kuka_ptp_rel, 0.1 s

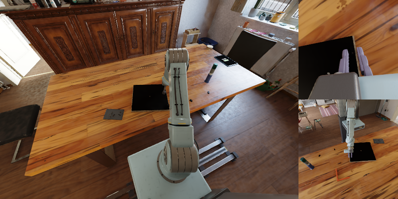R joints 22 55 -4 97 -36 -10 39, 657 -268 57, 55 -20 -81, -34 -94 0, 20. Torso joints 522. Base. Camera 11 155 745, 59 -25 -77, -39 -92 0

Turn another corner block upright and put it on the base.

PTP_REL {A1 4.96, A2 -0.53, A3 6.10, A4 -0.81, A5 -5.06, A6 4.84, A7 -2.31}
